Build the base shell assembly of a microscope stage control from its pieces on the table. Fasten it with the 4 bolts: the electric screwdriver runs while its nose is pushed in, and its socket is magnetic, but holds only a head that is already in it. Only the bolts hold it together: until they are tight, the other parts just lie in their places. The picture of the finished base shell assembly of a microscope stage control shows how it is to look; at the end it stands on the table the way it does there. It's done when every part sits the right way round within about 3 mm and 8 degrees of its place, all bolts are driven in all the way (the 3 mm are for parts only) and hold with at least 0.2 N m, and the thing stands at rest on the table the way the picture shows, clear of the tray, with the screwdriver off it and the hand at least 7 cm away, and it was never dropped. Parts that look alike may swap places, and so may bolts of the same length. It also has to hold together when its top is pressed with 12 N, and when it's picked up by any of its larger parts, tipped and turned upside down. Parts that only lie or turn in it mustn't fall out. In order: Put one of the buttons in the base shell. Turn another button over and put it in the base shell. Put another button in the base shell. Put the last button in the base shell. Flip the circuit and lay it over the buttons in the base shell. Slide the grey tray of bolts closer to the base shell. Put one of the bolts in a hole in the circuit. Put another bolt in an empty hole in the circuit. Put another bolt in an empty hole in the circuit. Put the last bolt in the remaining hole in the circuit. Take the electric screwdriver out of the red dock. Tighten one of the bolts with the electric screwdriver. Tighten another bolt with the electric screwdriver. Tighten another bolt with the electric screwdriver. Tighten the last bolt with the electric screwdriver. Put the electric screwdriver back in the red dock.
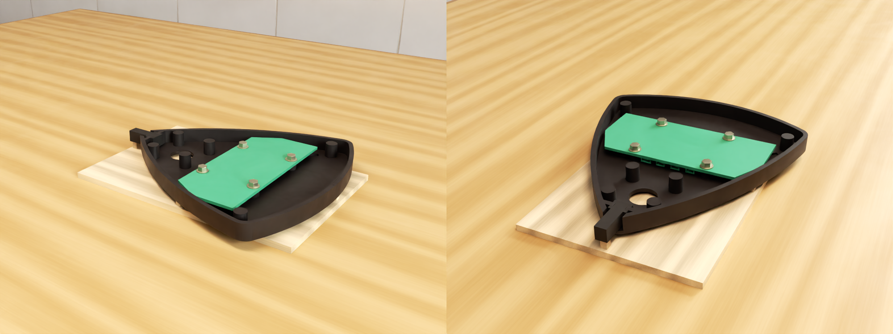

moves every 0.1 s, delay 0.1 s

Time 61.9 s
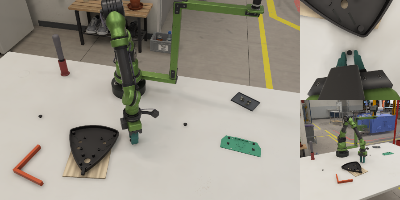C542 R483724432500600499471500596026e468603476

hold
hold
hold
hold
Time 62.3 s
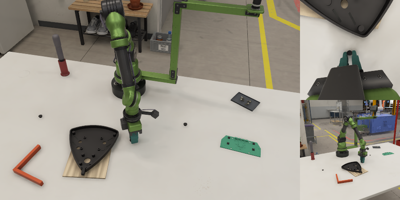C542 R483724432500600500471500596015e468604475

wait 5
Re512498502
hold
hold
hold
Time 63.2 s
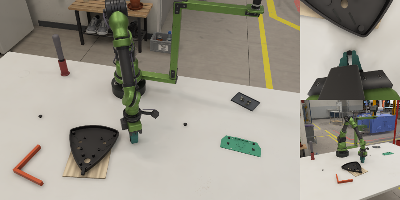C542 R483724432500600500471500596015e471603476

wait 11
R499495500500501500500
R498485500
R495475499500504500500
R487469497500509500500
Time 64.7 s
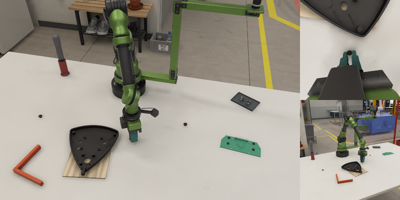C542 R482721432500600500472500596015e471602478

R476470495500513500500
R467478493500516500500
R462489492500517500500
R460500492500517501500
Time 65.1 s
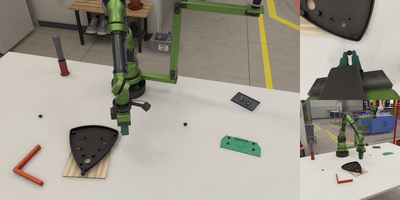C542 R473709429500600500491500600015e469598487

R463510493500515501500
R473520493500512500500
R484524495500508500500
R494521498
